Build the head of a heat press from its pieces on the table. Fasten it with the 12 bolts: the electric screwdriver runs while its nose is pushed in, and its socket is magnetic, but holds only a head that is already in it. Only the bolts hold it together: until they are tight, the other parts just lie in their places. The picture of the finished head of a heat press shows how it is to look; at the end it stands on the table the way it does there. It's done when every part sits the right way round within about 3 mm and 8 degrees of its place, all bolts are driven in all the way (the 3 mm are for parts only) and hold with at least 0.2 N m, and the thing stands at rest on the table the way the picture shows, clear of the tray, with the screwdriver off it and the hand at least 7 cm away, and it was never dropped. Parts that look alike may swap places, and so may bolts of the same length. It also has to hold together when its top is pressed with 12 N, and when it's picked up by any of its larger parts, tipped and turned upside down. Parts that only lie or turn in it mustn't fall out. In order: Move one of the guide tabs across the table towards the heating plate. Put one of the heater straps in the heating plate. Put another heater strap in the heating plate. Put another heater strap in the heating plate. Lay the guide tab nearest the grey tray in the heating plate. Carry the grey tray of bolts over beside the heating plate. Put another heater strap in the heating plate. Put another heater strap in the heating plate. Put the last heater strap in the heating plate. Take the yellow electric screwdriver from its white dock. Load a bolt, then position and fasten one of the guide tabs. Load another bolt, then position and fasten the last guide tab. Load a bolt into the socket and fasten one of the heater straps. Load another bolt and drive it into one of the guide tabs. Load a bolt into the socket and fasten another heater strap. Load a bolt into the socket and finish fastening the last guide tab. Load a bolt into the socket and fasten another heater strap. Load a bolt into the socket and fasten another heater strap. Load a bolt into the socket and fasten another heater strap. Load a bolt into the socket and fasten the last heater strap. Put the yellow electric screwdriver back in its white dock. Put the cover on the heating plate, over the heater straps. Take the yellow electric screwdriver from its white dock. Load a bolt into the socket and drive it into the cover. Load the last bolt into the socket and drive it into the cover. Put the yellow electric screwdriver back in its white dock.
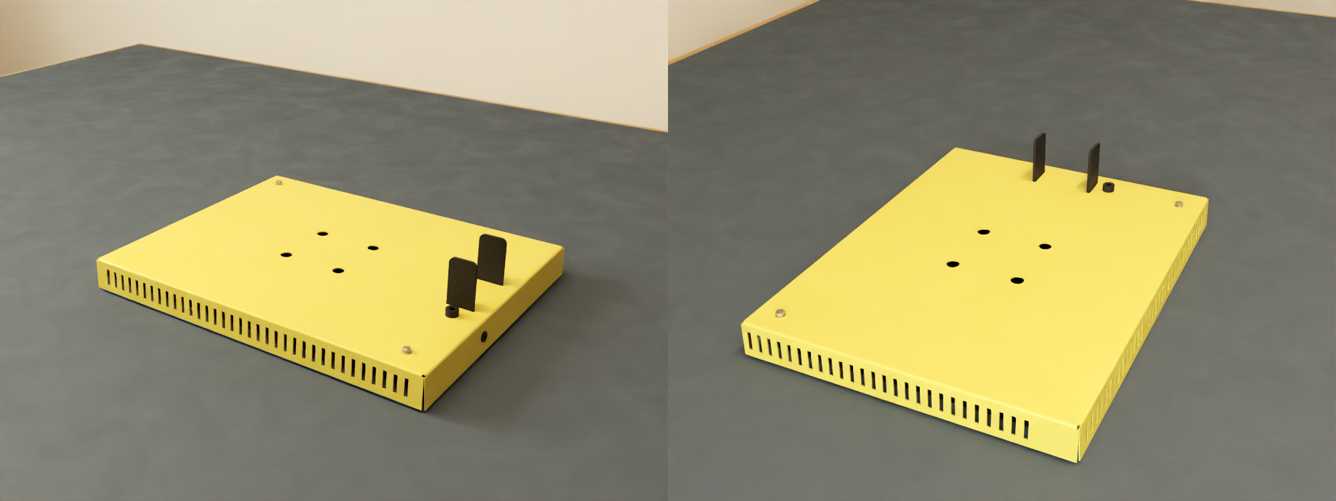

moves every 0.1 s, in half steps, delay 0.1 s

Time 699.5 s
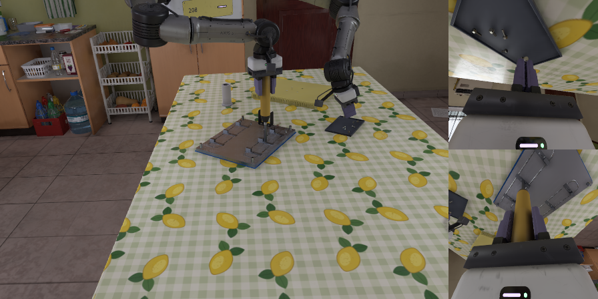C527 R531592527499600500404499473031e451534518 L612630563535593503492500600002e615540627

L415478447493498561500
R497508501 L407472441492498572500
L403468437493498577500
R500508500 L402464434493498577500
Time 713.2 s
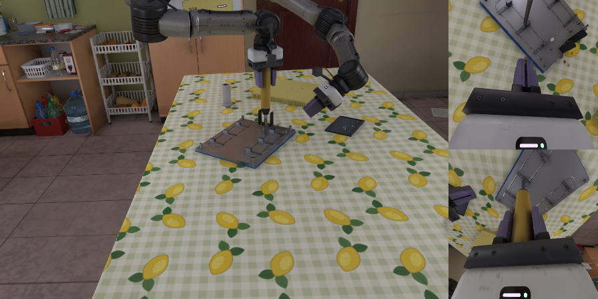C527 R532585528499600501404500473031e451531517 L565612532423563492490500599002e600557613

R551450505
R564440506
R573432507
R576428506
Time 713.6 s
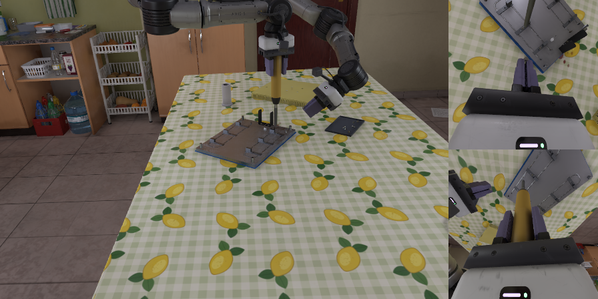C527 R539577528499600501404500473031e460526519 L565612532423563492490500599002e600557613

R575430508
R566442507
R557458506e552468529
R540480503 Le504494498
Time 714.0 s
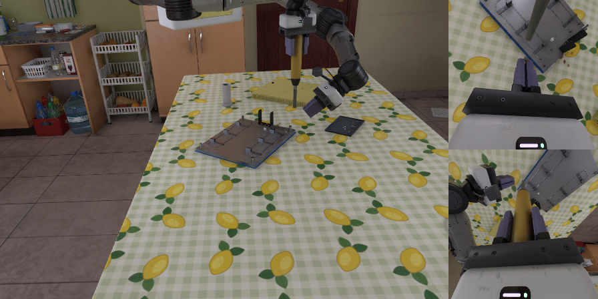C527 R556562530499600501404499473031e475519525 L565612532423563492490500599002e600557613

R527496502
R513506501
R503512502
R499508502
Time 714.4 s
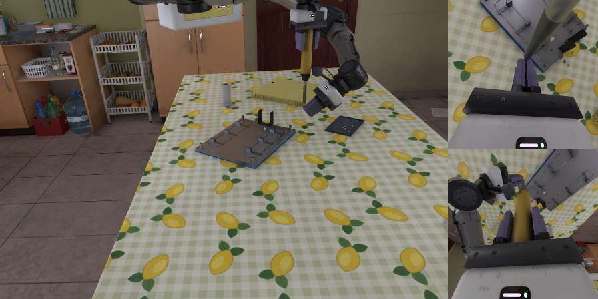C527 R563560531499600501404500473031e481516529 L565612532423563492490500599002e600556613

L500498500
hold
hold
hold
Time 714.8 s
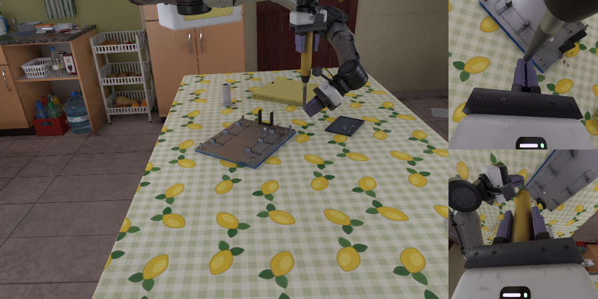C527 R563562531499600501404500473031e481517529 L565612532423563492490500599002e601556613

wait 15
R500500500
R500502500
R499504502
R499504502
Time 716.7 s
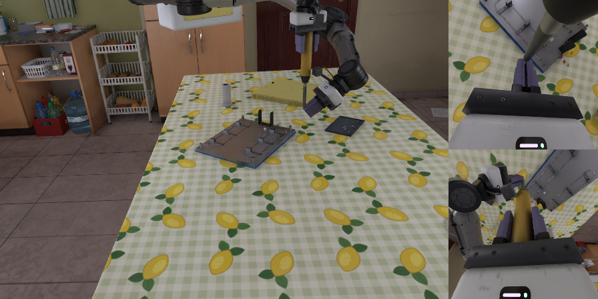C527 R562562531499600501404500473031e481517529 L565612532423563492490500599002e600556613

R500504500
R501504498
hold
hold
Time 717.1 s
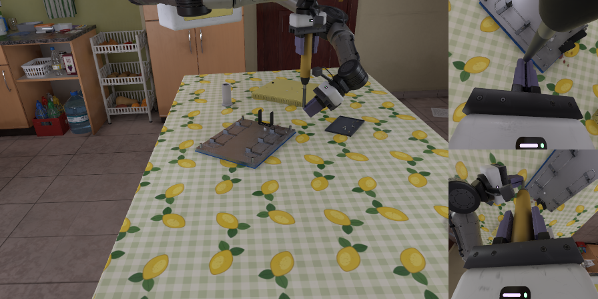C527 R562563531499600501404500473031e481518529 L565612532423563492490500599002e600556613

R500498500
hold
hold
hold
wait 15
